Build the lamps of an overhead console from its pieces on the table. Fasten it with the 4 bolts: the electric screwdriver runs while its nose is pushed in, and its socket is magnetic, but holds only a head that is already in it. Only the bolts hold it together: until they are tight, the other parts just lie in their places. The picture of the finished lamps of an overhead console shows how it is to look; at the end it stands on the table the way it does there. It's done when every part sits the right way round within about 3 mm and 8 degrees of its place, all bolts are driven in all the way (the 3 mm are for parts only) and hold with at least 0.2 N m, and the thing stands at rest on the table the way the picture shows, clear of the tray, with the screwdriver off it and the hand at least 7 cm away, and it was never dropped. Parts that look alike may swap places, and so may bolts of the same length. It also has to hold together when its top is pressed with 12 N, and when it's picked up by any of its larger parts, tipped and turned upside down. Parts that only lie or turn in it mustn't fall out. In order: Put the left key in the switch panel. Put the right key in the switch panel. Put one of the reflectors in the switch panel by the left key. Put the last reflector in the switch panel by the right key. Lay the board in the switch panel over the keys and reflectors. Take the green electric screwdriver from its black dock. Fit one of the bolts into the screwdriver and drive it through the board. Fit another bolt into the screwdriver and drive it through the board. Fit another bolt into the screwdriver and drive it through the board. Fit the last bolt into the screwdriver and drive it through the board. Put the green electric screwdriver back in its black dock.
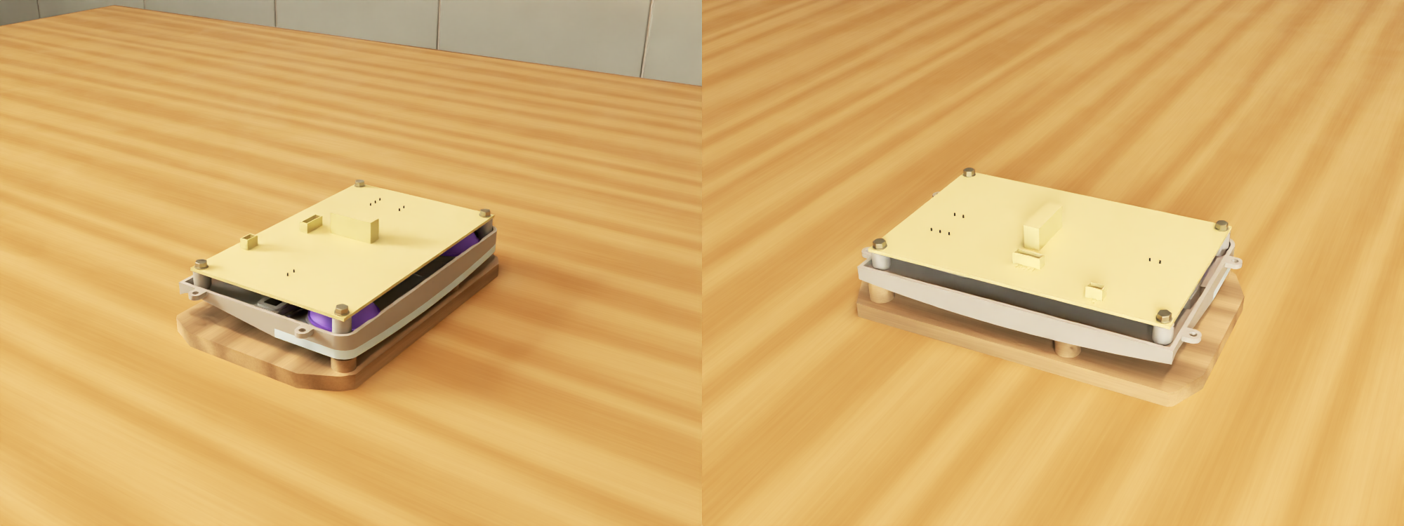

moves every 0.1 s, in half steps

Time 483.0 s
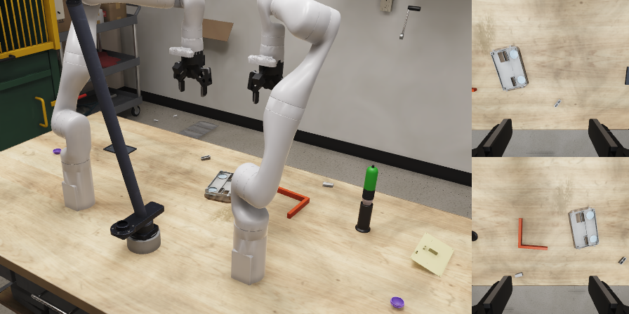C527 R525648623499600501415499552086e543566546 L461654667500600500415500553086e388564639

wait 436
L500500500500500500460
L500502500500498500460
L500504500500496500460
L502508503500490500500
L504512507502484499460
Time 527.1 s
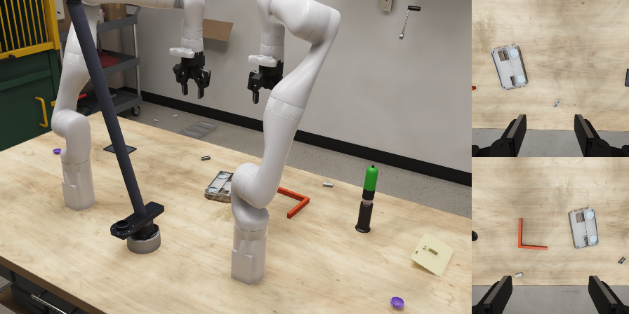C527 R525648623499600501415499552086e543566546 L461655667500600500414500551059e389564640

L504520510502476499479
L503526512502468499500
L504532517502462499500
L506534517502458499500
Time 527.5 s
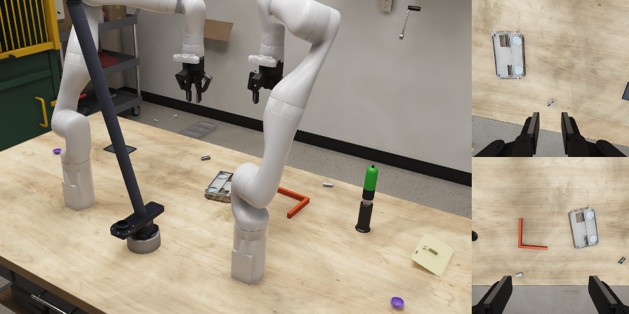C527 R525648623499600501415499552086e543566546 L462661670500600501404500529027e390564640

L506536517503454498500
L506538517503454498500
L506538517503454498500
L506536517503454498500
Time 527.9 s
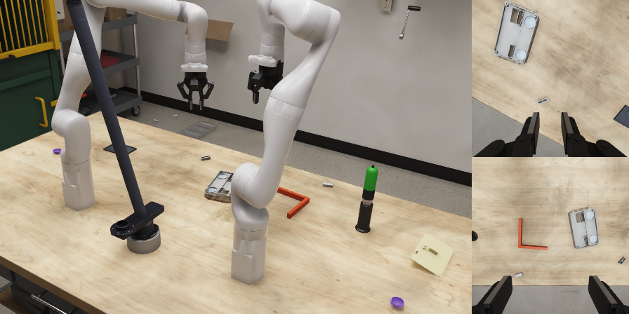C527 R525648623499600501415499552086e543566546 L464669674500600503400500494027e394566642

L505534518503454498500
L505536518502456496500
L505536518502456496500
L505536518505454497500
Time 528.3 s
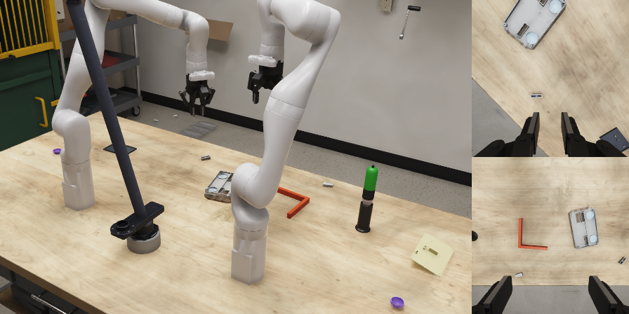C527 R525648623499600501415499552086e543566546 L465677678500600505408502460027e398567643

L508536516504454495500
L506538517502456496500
L505538518502456496500
L505536518504454495500
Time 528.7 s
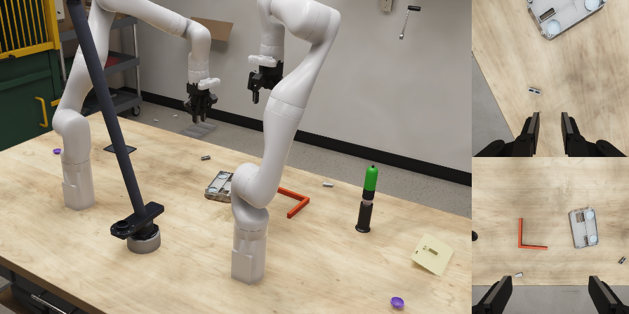C527 R525648623499600501415499552086e543566546 L466685681501600508427506432027e403569644

L505536518504454495500
L505538516504456495500
L506536517503456493500
L508538516503454493500
